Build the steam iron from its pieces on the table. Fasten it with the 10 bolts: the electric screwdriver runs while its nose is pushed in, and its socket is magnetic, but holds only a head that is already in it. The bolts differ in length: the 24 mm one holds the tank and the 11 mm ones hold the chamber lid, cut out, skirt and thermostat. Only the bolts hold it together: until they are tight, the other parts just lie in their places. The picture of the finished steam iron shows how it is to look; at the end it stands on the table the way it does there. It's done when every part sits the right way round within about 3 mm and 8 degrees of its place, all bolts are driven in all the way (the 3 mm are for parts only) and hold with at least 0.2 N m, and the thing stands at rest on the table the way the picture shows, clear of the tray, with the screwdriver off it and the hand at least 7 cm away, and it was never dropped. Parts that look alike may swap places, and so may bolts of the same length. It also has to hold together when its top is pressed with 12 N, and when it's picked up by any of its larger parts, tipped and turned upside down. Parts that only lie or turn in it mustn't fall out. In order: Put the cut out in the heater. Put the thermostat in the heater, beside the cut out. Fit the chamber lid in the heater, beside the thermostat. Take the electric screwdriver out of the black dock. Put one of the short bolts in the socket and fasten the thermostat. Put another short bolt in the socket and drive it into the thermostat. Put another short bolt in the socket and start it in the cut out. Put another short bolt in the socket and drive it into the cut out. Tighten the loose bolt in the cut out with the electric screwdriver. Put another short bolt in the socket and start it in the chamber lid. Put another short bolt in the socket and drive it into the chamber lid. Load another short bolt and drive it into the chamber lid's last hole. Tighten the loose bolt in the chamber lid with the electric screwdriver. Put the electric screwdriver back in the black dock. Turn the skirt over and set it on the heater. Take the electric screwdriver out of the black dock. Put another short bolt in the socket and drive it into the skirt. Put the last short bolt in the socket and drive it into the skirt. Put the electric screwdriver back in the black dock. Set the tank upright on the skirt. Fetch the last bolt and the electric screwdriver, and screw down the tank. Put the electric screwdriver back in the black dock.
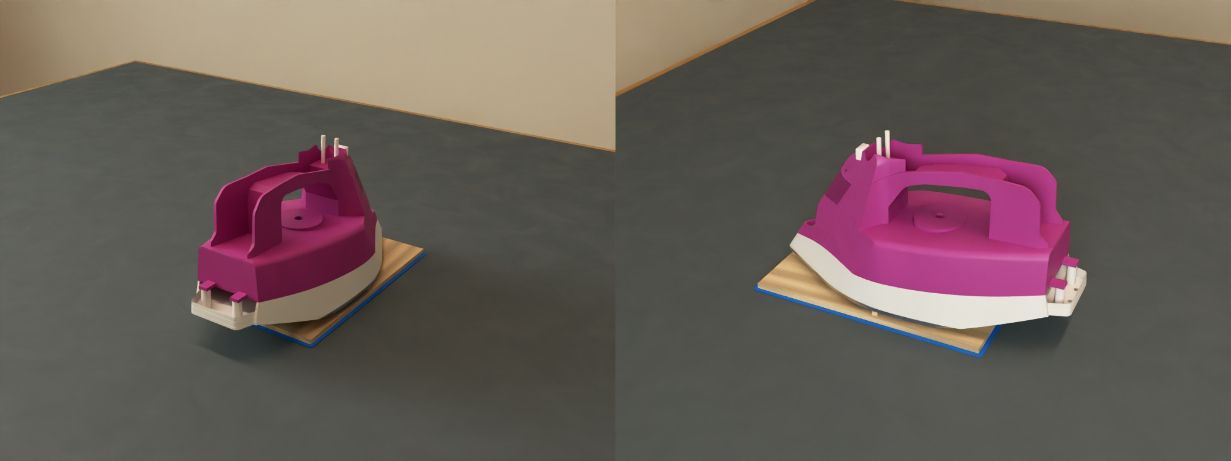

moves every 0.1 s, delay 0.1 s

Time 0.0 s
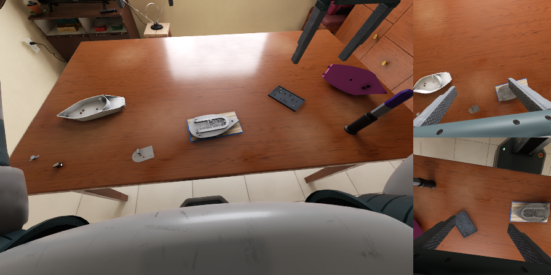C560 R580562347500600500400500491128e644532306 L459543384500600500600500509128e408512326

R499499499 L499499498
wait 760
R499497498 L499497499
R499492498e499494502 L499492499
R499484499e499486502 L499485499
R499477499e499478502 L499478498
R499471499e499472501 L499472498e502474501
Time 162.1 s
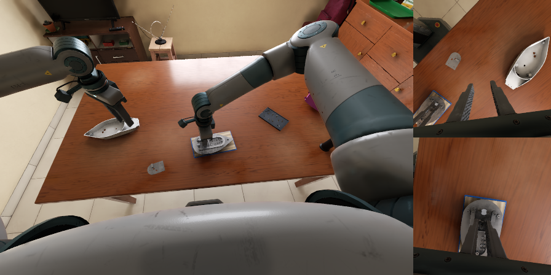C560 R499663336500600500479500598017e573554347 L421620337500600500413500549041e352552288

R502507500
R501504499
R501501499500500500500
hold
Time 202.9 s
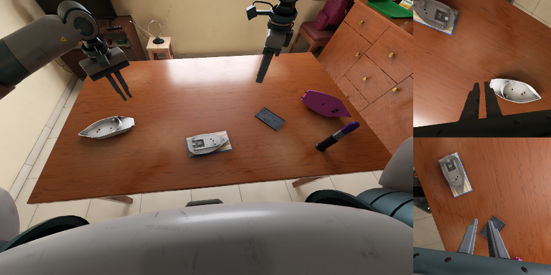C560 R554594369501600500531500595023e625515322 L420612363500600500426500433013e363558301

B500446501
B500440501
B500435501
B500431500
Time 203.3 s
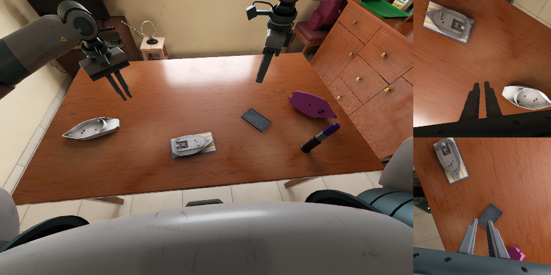C560 R553594369501600500531500595023e624515322 L420612363500600500426500433013e362558301

B501428500
B501427500
B500426500
B500426500
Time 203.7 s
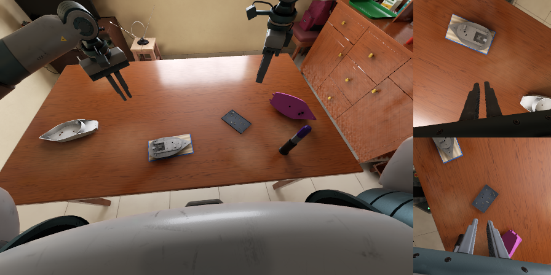C560 R553594369500600500531500595023e623515322 L419612363500600500426500433013e362558301

B500428501
B500431501
B500434500
B500439500
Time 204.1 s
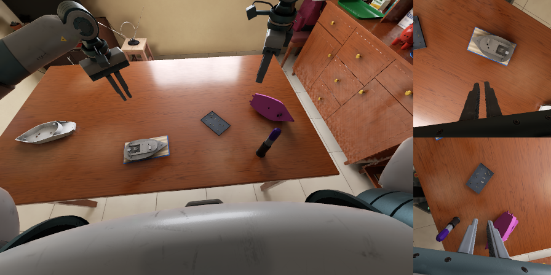C560 R553594369500600500531500595023e623515322 L419612362500600500426500433013e361558301

B500445500
B500451500
B501458500
B500467501
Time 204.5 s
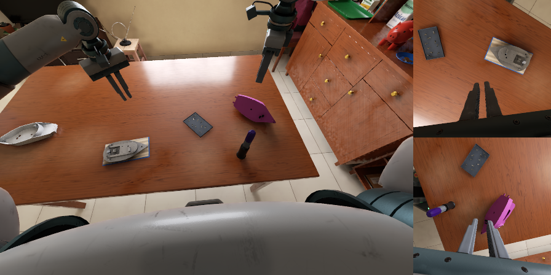C560 R553595369500600500531500595023e622515322 L419612362500600500426500433013e361558301

B500475500
B500484500
B500493500
hold
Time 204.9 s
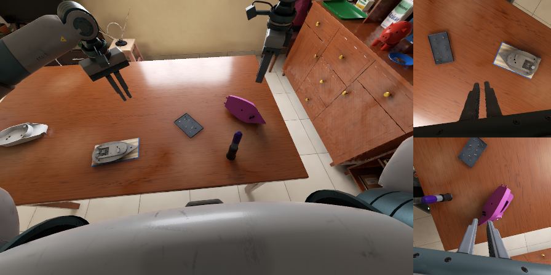C560 R553594369500600500531500595023e622515322 L419612362500600500426500433013e361558301

hold
hold
hold
hold
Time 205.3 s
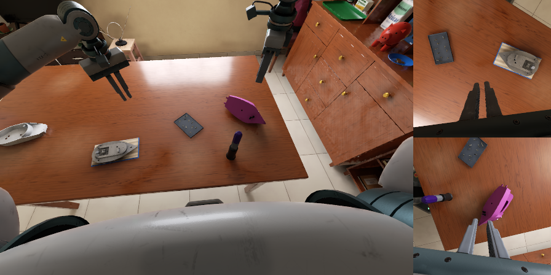C560 R553594369500600500531500595023e624515322 L419612362500600500426500433013e362558301

hold
hold
hold
hold
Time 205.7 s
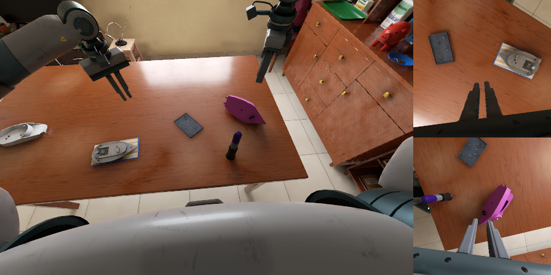C560 R553594369500600500531500595023e623515322 L419612362500600500426500433013e362558301

hold
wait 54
L505498497500502500500
L515497493500505500500
L530495488500511500500
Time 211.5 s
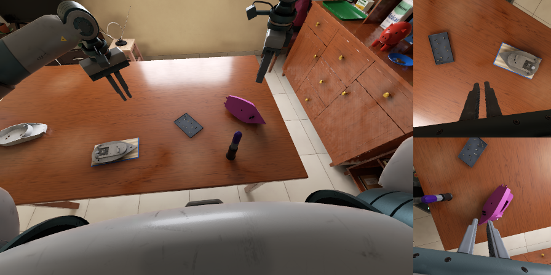C560 R553594369500600500531500595023e623515322 L420612362500600500425500434013e362558301

L545494484500517500500
L555493480500523500539
L561492478500529500500e526488527
L563492476500535500500
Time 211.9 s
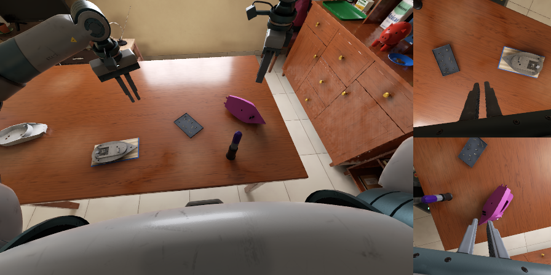C560 R553594369500600500531500595023e623515322 L432610358500600500415500447021e367558306

L564492475499540500500e533485530
L562492476499545499500
L559492478499547499500
L555493480499549499500
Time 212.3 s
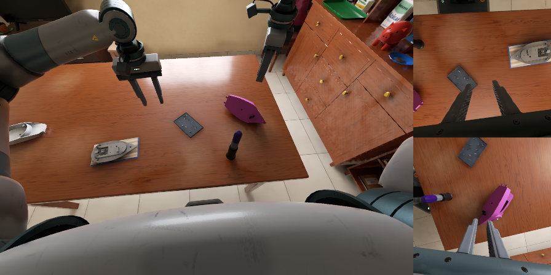C560 R553593369500600500531500595023e623514321 L453607350499600500401499488052e377553315

L552493481499549499500e539492525
Re498499503 L550494481499550499500e537483522
L549494481500550499500
L549494481500550499500
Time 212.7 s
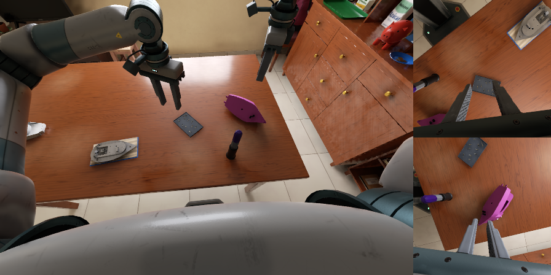C560 R553592369500600500531500595023e623514321 L471604344500600500410500544052e390549324

L548496481500549499500
L550496481500549500500
L552496481500549500500
L557497479500549500500
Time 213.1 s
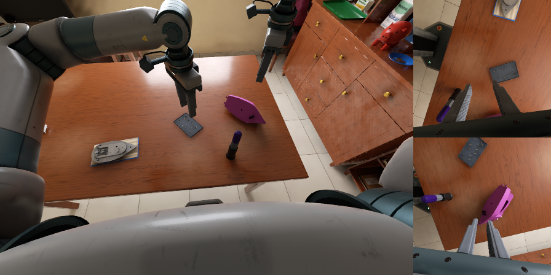C560 R553594369500600500531500595023e623514321 L487604338500600500449500586052e404548330

L560498477499547499500
L562499476500544499500
L563501475500539499500
L562504476500534499500
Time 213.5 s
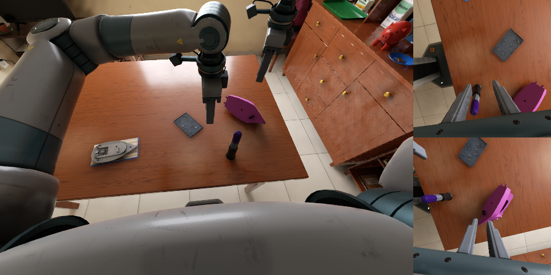C560 R553594369500600500531500595023e622514321 L507603330500600499502501600052e424547336

L559508477500529499500
L550513481500523499500
L534519486500516499500
L518520492500509499500
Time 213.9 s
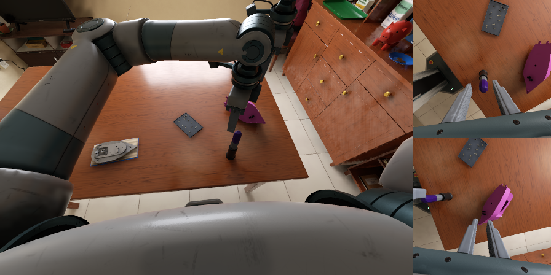C560 R553594369500600500531500595023e622514321 L527606323500600499538501592052e444549337

L506515496
L500508498
hold
hold
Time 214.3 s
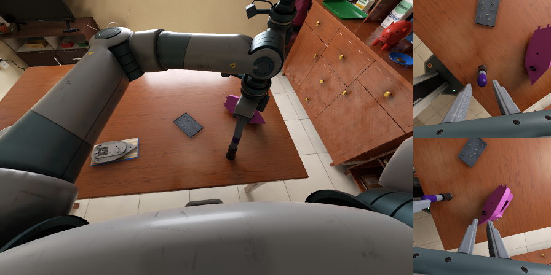C560 R553594369500600500531500595023e622514321 L532611321500600499545501589052e449552337

hold
hold
hold
L499499499
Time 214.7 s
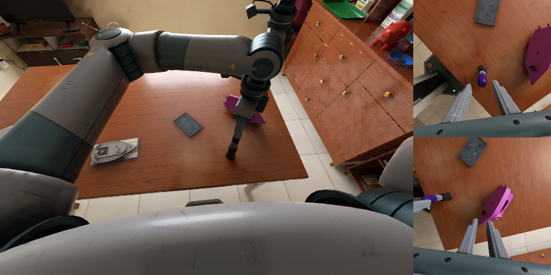C560 R553594369500600500531500595023e622514321 L532612321501600499545500589052e449552337

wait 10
L499501499
L499507499501501500500
L498516499501502501500
L498526499
L498533499
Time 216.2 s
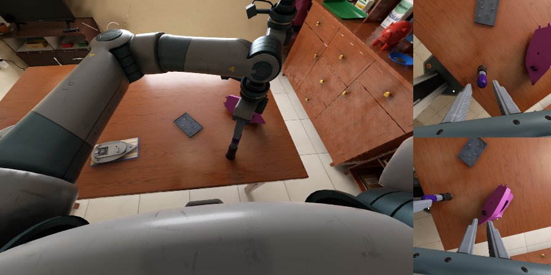C560 R553594369500600500531500595023e622514322 L532614321500600500546500589052e449554337

L498539499
L499541499
L499540499
L499536499
